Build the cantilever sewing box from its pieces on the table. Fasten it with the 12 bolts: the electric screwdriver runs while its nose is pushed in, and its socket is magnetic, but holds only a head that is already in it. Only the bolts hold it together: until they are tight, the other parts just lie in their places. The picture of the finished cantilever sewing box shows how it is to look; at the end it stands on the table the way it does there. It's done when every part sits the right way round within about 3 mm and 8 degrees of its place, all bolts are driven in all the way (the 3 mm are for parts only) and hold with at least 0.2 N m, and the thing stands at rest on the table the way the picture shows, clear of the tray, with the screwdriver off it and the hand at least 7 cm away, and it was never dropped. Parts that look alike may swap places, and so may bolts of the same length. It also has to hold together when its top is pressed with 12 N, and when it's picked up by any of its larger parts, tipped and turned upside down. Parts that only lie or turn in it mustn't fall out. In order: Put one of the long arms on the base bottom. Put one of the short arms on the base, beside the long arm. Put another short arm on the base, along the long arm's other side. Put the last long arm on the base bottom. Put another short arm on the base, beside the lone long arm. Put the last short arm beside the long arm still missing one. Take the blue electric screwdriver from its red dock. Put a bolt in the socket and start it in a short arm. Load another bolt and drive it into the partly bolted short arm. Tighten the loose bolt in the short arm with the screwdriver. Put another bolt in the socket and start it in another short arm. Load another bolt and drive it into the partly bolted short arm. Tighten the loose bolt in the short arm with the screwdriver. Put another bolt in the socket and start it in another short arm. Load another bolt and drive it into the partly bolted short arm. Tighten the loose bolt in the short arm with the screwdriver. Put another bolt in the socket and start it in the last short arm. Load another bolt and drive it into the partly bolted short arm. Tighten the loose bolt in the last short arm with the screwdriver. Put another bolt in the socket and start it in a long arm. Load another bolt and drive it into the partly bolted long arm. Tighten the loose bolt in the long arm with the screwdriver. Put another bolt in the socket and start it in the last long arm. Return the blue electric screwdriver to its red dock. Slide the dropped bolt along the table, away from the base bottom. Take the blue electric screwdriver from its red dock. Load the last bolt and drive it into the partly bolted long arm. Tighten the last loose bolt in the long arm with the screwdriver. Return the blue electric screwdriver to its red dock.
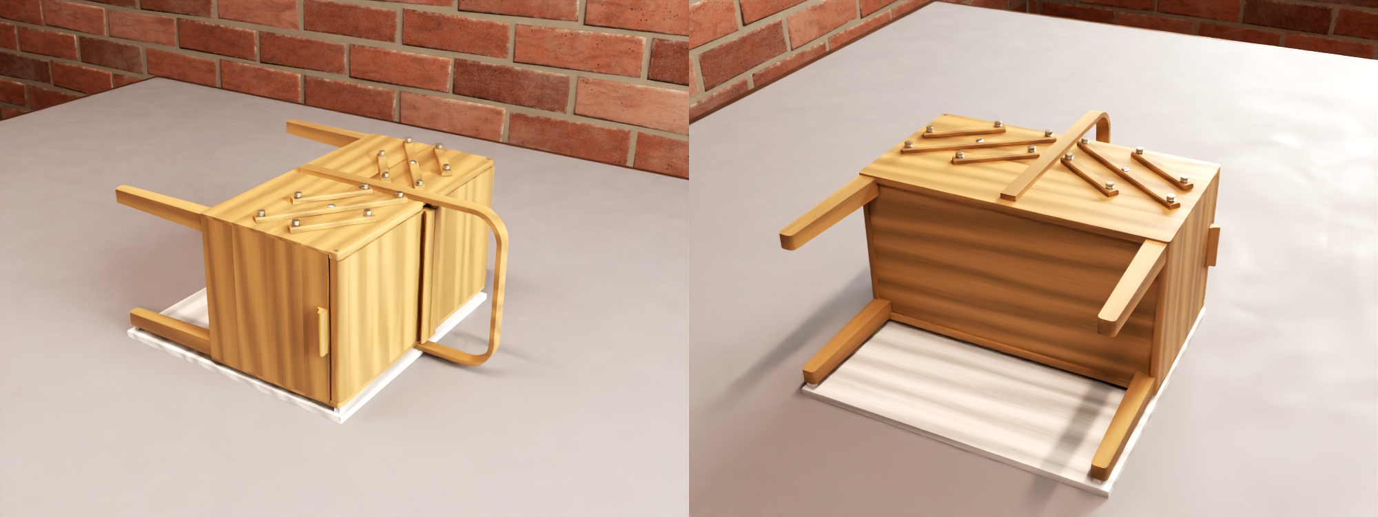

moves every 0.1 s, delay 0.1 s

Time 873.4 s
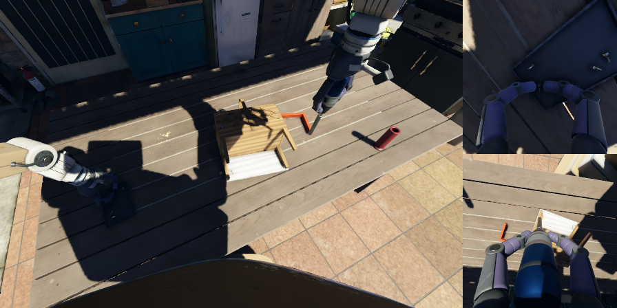C555 R563584350494600500412495453022t500479645i500518646e586503298 L391669330519597516488518402011t500514630i500487631e380560280 E500555

hold
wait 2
Lt500495500i500505500
hold
Li500505500
Lt500496500i500505500
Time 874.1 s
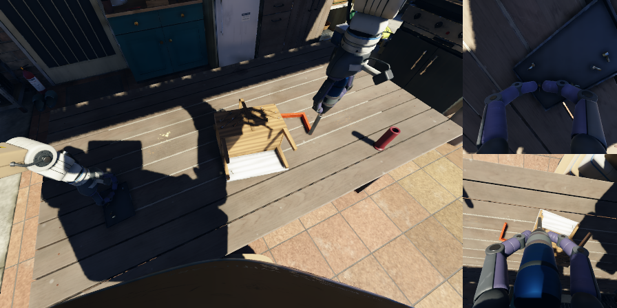C555 R563584350494600500412495453022t500479645i500518646e586503298 L391669330519597516488518402003t500510630i500490631e380560280 E500555

Lt500501500i500501500
Lt500500499i500503498
L501499498t500498497i500505496
L503499498
L504498498499500500500t500496498i500505498
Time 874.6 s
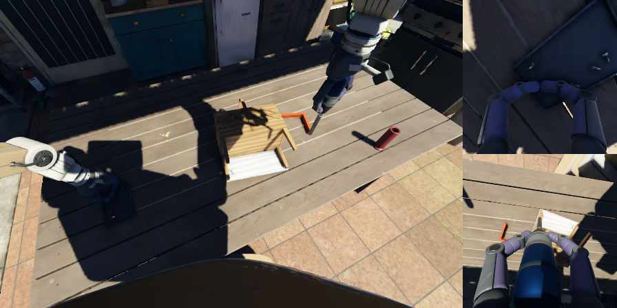C555 R563584350494600500412495453022t500479645i500518646e586503298 L391669330519597516488518402001t500510630i500492630e380560280 E500555

L506498498498500500500
L508498499497500500500
L508499499496500500500
L507499498496500501500t500497498
L506498499496500501500i500505497
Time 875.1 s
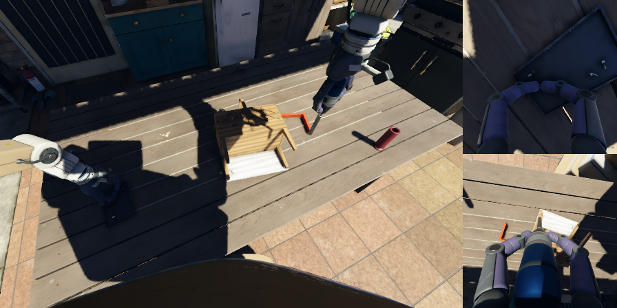C555 R563584350494600500412495453022t500479645i500518646e586503298 L394669330520597511488513402000t500509629i500493631e383560283 E500555

L504498499t500498499i500504498
L503498499499501500500
L501498499500500500500
hold
hold
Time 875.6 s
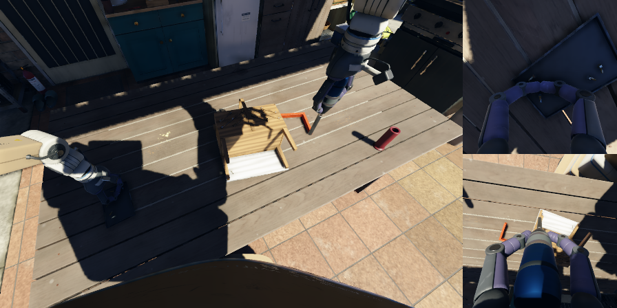C555 R563584350494600500412495453022t500479645i500518646e586503298 L396670330519598508488510401000t500507629i500495630e385561284 E500555

hold
hold
hold
Lt500499500i500502499
Lt500502501i500498500
Lt500504501i500494501
Lt500505501i500494501
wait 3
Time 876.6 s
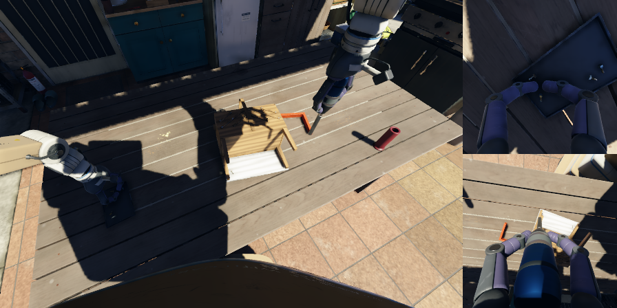C555 R563584350494600500412495453022t500479645i500518646e586503298 L396670330519598508488510401007t500512630i500489631e385561284 E500555

hold
L500495499
L498490499500500502500
L493486499500500504500
L489486499499500506500
L486487501499500508500
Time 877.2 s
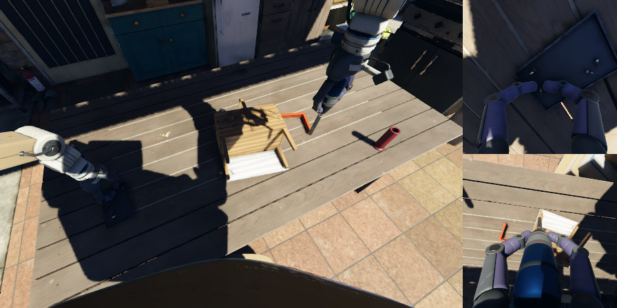C555 R563584350494600500412495453022t500479645i500518646e586503298 L393666330515598508487510401008t500513630i500488631e383558283 E500555

L485487502499501509500
L486488501499501508500
L488489500499500507500
L492491499499500505500
hold
